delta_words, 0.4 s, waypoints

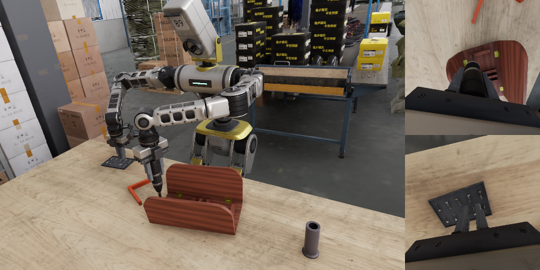R -475 660 1206, 0 100 0, 88 0 -48, 14. L -213 518 799, 0 100 -1, 71 1 70, 38. Base. Camera 1462, -4 43 90, 100 10 0

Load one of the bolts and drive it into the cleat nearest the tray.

R right 0 L right 1 down 6 tipaway 0 close 38 B500500500
